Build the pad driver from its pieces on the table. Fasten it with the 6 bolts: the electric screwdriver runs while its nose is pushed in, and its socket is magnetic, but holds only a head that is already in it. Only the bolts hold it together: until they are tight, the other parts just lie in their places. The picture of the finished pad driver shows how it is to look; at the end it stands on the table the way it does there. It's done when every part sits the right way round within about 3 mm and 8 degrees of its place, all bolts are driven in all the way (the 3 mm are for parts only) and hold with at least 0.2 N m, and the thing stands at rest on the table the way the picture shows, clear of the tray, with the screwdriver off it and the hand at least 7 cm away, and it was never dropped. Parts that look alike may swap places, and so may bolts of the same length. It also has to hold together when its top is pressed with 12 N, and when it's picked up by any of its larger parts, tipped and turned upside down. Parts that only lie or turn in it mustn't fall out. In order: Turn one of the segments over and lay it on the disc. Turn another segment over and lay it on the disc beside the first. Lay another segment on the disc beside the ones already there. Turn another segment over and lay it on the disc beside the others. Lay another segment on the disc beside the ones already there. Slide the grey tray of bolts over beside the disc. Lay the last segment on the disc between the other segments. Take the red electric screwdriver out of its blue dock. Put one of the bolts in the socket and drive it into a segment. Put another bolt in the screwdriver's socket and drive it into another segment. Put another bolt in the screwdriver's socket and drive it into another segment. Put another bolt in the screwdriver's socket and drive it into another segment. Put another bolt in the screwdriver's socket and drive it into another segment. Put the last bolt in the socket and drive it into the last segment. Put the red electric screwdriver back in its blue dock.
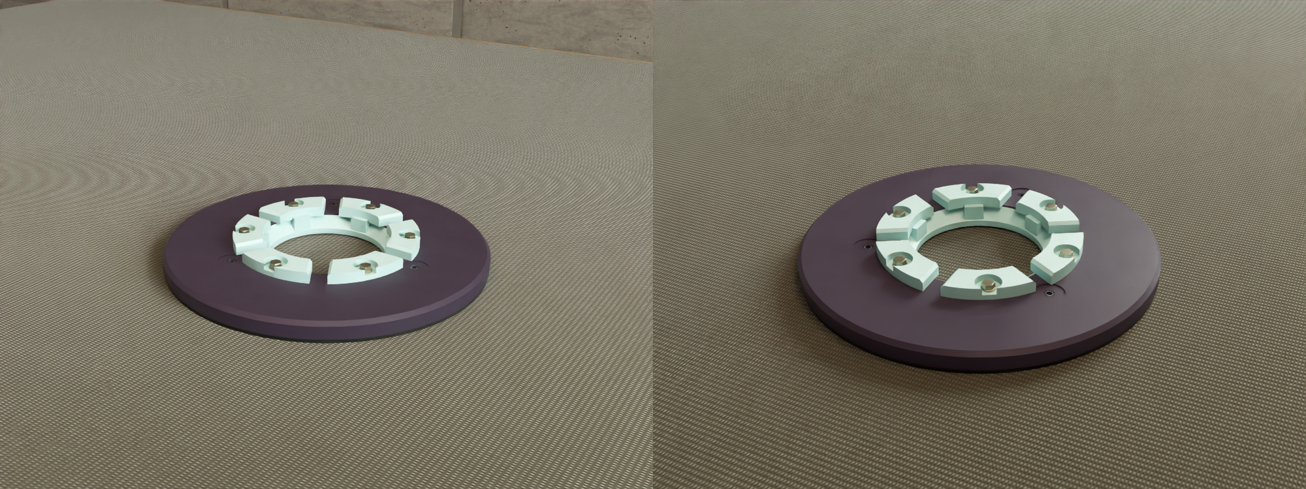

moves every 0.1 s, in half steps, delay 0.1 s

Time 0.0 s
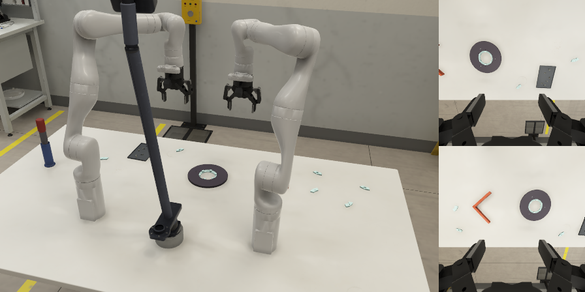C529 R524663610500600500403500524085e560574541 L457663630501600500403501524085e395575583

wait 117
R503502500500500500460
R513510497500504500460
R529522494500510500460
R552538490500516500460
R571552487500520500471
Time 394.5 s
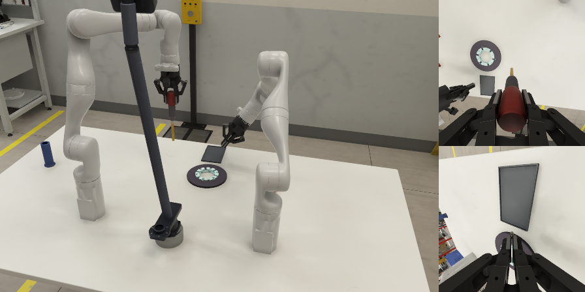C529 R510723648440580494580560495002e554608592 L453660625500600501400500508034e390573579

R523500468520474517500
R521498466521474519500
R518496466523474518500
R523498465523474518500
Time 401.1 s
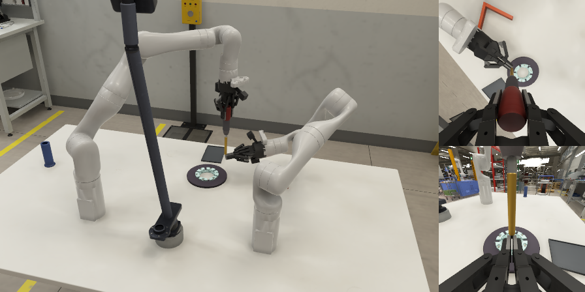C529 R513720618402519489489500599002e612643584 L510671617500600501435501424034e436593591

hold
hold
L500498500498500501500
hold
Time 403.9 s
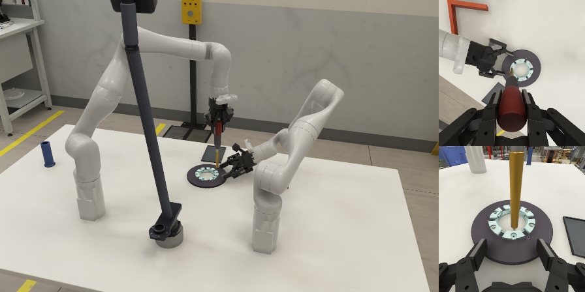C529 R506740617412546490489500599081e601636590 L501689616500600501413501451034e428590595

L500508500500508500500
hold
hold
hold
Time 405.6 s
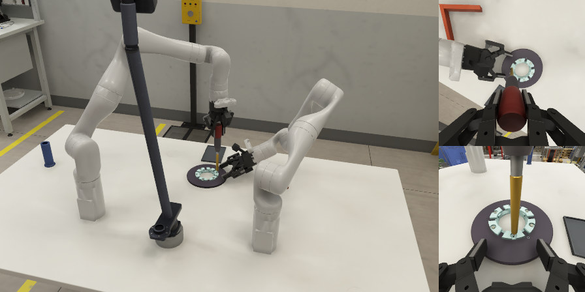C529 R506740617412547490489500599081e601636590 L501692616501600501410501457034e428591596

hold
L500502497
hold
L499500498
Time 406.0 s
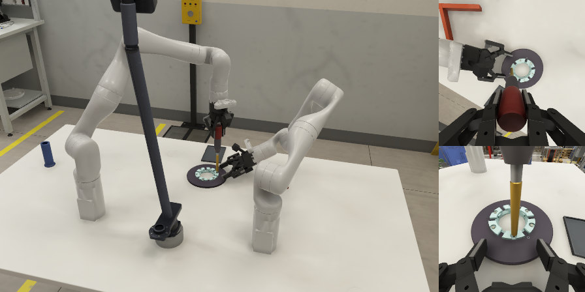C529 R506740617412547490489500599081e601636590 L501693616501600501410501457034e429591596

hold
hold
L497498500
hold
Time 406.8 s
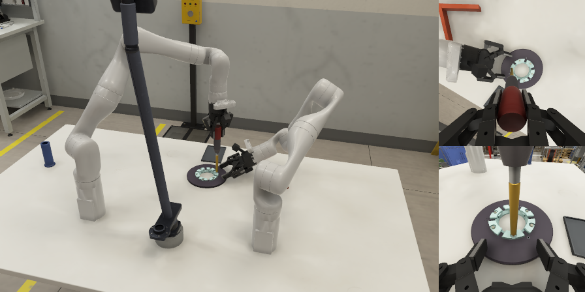C529 R506740617412547490489500599081e601636590 L501693616501600501410501457034e428591596

L504500502
L504500502500500503500
L503500500
L500500500
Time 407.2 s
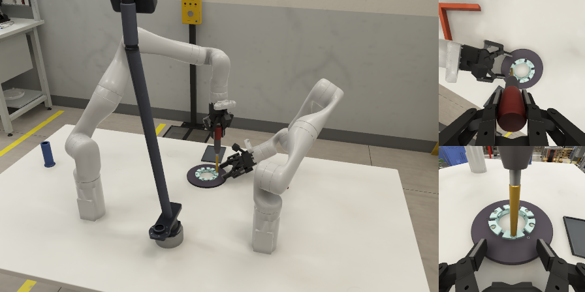C529 R506740617412547490489500599081e601636590 L501693616500600501410501457034e429591596

hold
hold
hold
hold
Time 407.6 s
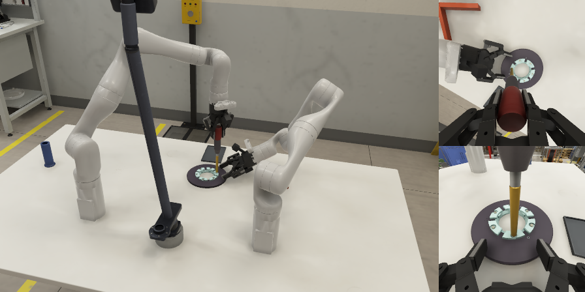C529 R506740617412547490489500599081e601636590 L501694616500600501410501457034e429591596

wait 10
L500500500
L499502498
L502504499
L504502502
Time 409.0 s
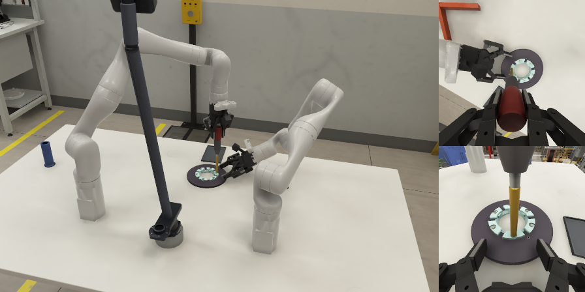C529 R506740617412547490489500599081e601636590 L501694616500600501410501457034e429591596

hold
L500500503
L496500501
L494500500
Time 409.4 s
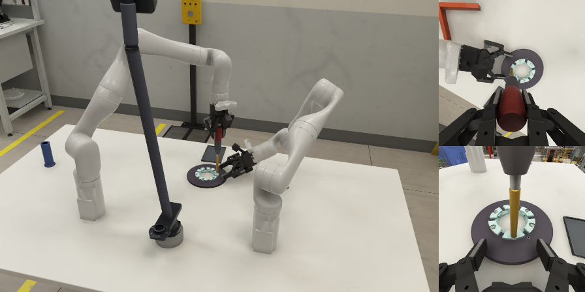C529 R506740617412547490489500599081e601636590 L502694616500600501410500457034e430592597

L496500498
L497500497
L500500497
L503500497
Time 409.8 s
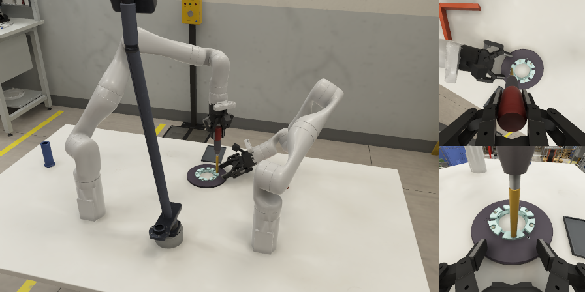C529 R506740617412547490489500599081e601636590 L501694616501600501410501457034e429591596

L506500500
L507500502
hold
hold
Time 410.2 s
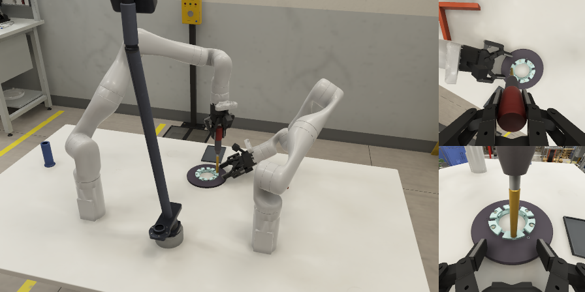C529 R506740617412547490489500599081e601636590 L502694616499600501410500457034e430592596

hold
hold
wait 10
L498504501
L497506500
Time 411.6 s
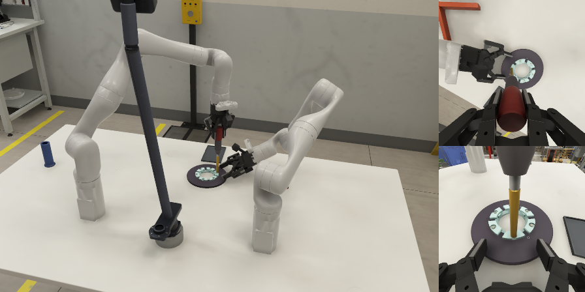C529 R506740617412547490489500599081e601636590 L502694616499600501410500457034e431592596

L497512500
L497514500
L498514501
L498514501
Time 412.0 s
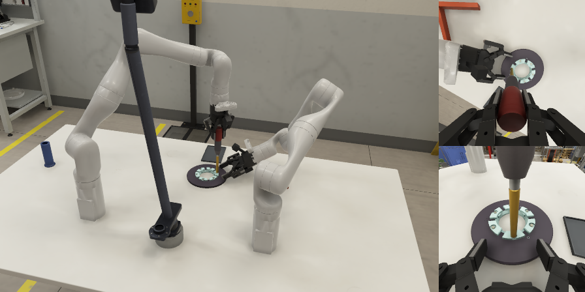C529 R506740617412547490489500599081e601636590 L502695616500600501410500457034e430592596

hold
hold
hold
hold
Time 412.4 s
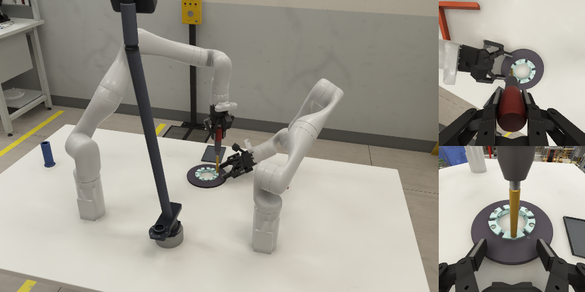C529 R506740617412547490489500599081e601636590 L502695616500600501410500457034e430592597

hold
hold
hold
L497512500
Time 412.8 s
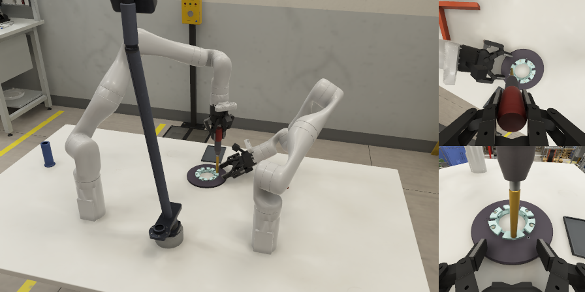C529 R506740617412547490489500599081e601636590 L502695616500600501410500457034e430592597

hold
hold
hold
L500512500
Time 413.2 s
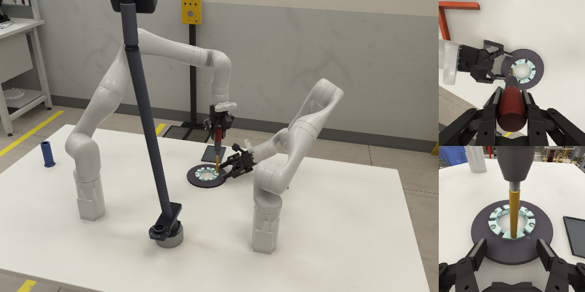C529 R506740617412547490489500599081e601636590 L502695616500600501410500457034e430592597

hold
hold
L497512500
hold
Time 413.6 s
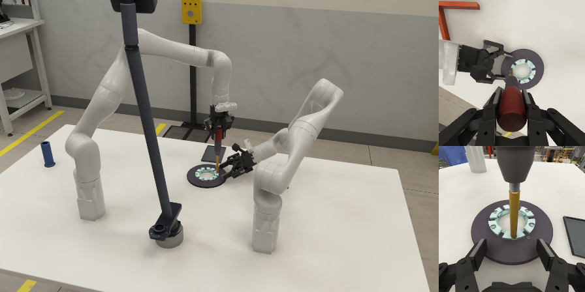C529 R506740617412547490489500599081e601636590 L502696616500600501410500457034e430592597

hold
hold
hold
hold
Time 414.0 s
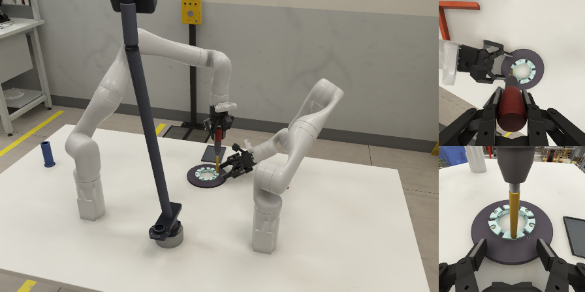C529 R506740617412547490489500599081e601636590 L502696616500600501410500457034e430592597

hold
L500512500
hold
hold
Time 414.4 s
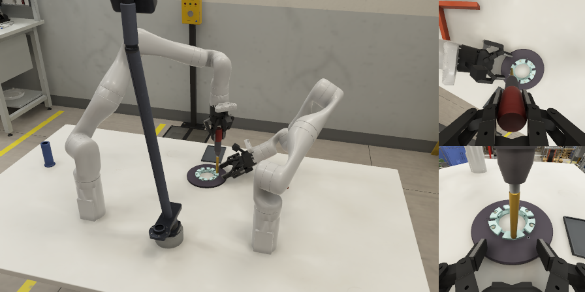C529 R506740617412547490489500599081e601636590 L502696616500600501410500457034e430592597

L497510500
hold
hold
L500512500
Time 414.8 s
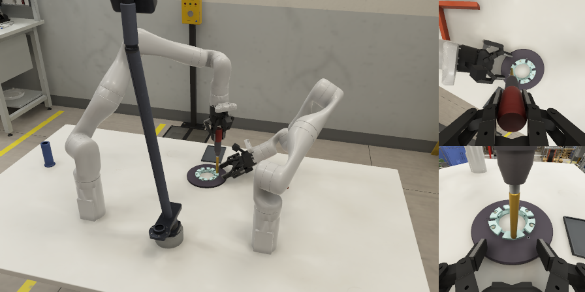C529 R506740617412547490489500599081e601636590 L502696616500600501410500457034e430592597

hold
hold
hold
hold
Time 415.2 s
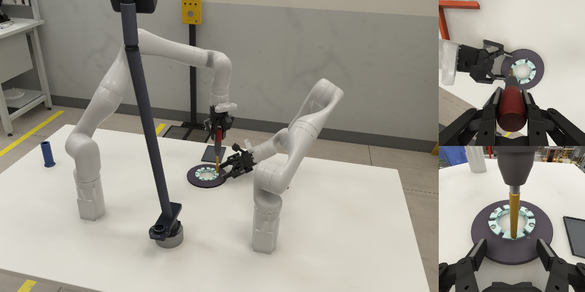C529 R506740617412547490489500599081e601636590 L502696616500600501410500457034e430592597

L497510500e493502511
hold
hold
hold
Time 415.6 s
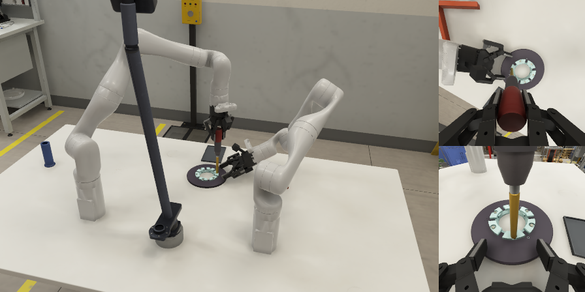C529 R506740617412547490489500599081e601636590 L502696616500600501410500457034e430592598

hold
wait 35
L500508500
L500504500
L500498500
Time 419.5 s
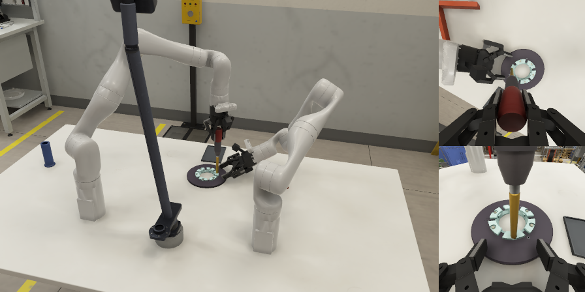C529 R506740617412547490489500599081e601636590 L502696616500600501410500457034e430593598

L497492500
L497486500
L497478500
L500464500
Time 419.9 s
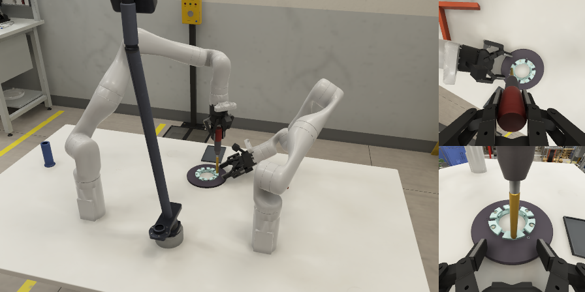C529 R506740617412547490489500599081e601636590 L501695616500600501410501457034e429592597

L500462500
L498450501500490500500
R503510500500500500505 L493436501500480500500
R513500500 L480436504500474500500
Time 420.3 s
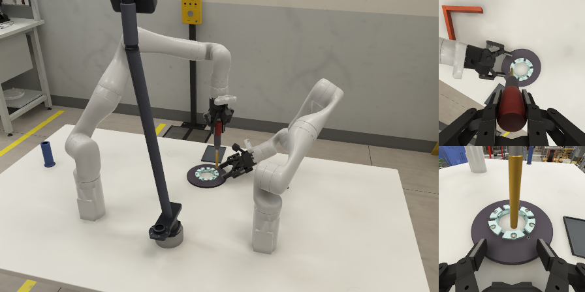C529 R506740617412547490489500599081e601636590 L501687616500600501411500454034e428590596

R528486502 L462448508500474500500
R550458507 L438464513500474500500
R565434508 L418472514500474500500
R577424508 L402482515500472500500
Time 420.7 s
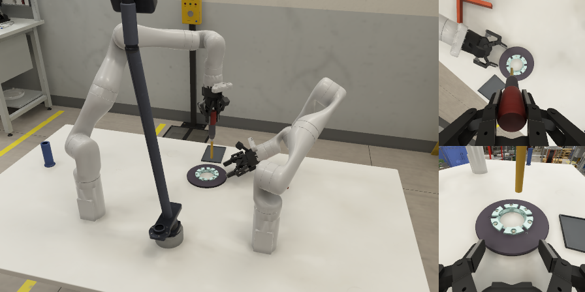C529 R511736617412547490489500599085e603633587 L494676618500600501421501438034e420585592

R580422505 L392486515500472500500
R580420508 L388486516500474500500
R577420511 L388484519498474501500
R577422511 L391486519498474501500
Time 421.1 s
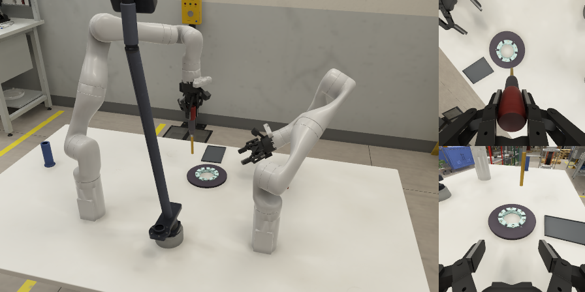C529 R528720619412547491489500599085e605621577 L471673621500600502435501424034e404576584

R575426508e502470472 L389490518498474501500
R566438507 L389490518500474500500
R555448506 L391488519500474500500
R538462505 L391488519498474501500
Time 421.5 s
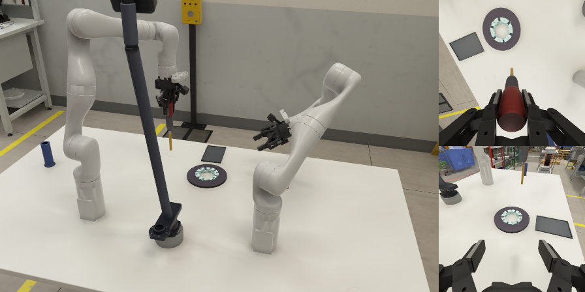C529 R545703621412547491489500599085e607614569 L445670625501600501453501412034e389571571

R525474505 L389490521500474503500
R510488502 L389488518501474502500
L388488516500472500500
L389488515498472501500
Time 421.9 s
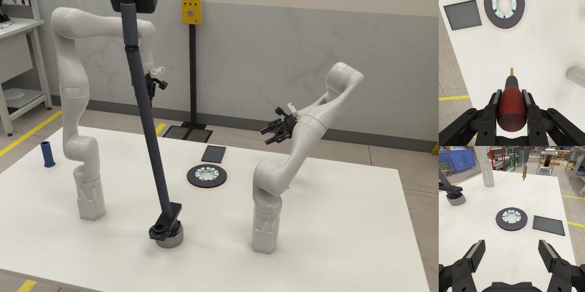C529 R550698622412547491489500599085e607613568 L425668629500600501469501405034e385570564

L391490516498474501500
L391490514501474502500
L387490512501474502500
L388490511498474501500
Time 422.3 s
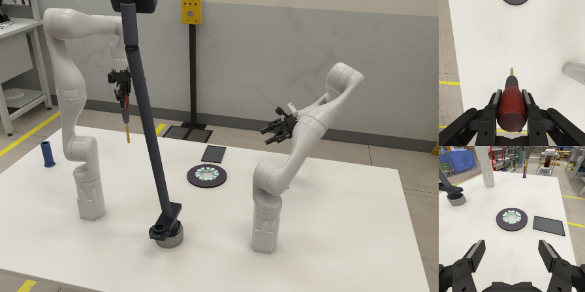C529 R550698622412547490489500599085e607613568 L398666632500600501491501400034e382569557

L390490509498474501500
L392488505501474502500
L390488504501472502500
L389486502501472502500
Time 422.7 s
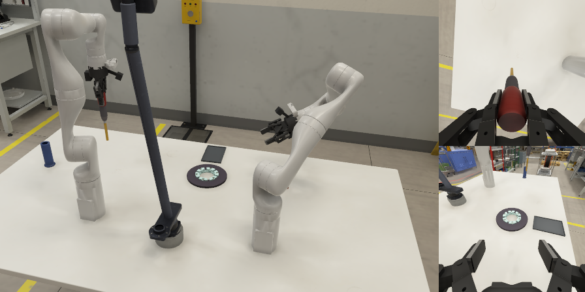C529 R550698622412547490489500599085e607613568 L378665633500600501507501400034e381569557

L388488501498474501500
L390492496498474501500
L394496498498474501500
L398498500501474502500
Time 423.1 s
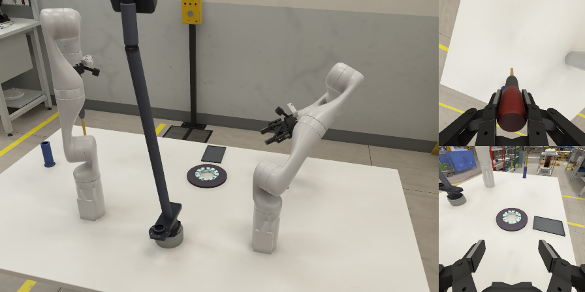C529 R550698622412547490489500599085e607613568 L354662634500600500527500404034e379569561

L402502502501474502500
L408506502500474500500
L412508501498474501500
L418510502500474503500
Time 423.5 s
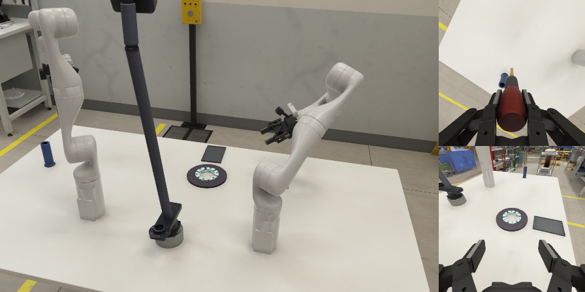C529 R550698622412547490489500599085e607613568 L333663634500600500545500411034e374571568

L424510504501474502500
L436510505500478500500
L447508503500482500500
L464506504501488502500
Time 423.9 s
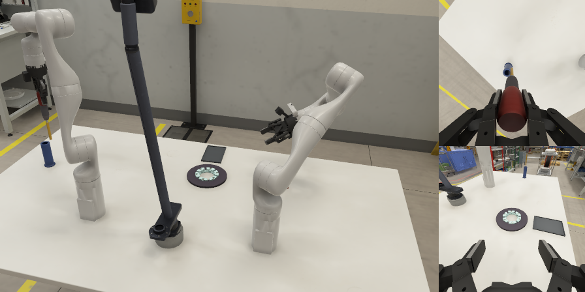C529 R550698622412547490489500599085e607613568 L317665634499600500561500421034e368573576

L476502502501492502500
L490500501
hold
hold
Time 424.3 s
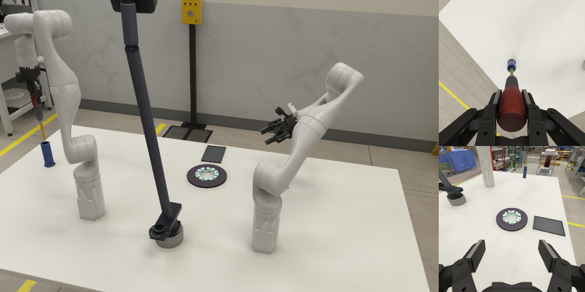C529 R550698622412547490489500599085e607613568 L311666635499600500566501425034e365574579

hold
hold
L500498500
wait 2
L500502500
L500510500
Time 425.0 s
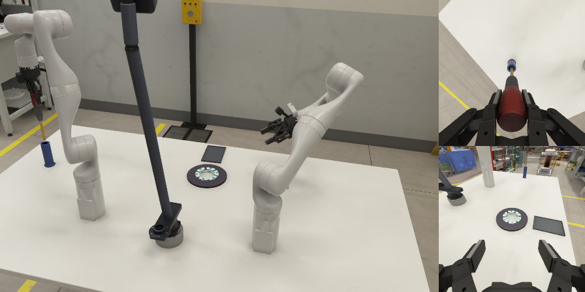C529 R550698622412547490489500599085e607613568 L311667635499600500566501425034e365574579

L500526500
L499546498
L499564498
L500572500
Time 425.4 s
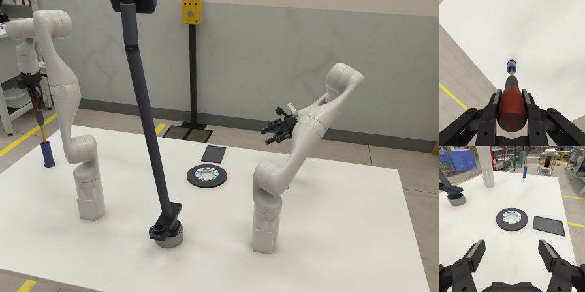C529 R550698622412547490489500599085e607613568 L311674635499600500566501425034e365575580

L498572501
L497574500
L499566498
L500544500
